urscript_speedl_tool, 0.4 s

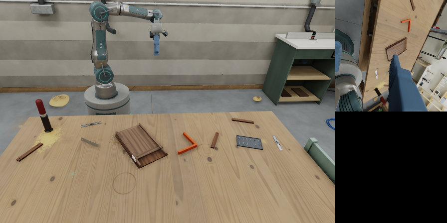R -56 499 1447, 6 75 -65, 5 -66 -75, 90. Base. Camera 1654, 2 56 82, 100 -3 0

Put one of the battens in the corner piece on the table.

speedl(in_tool([0.052, 0.048, 0.190, -0.21, -0.09, 0.76]), a=5)
rq_move(161)
set_base([0.000, 0.000, 0.000])
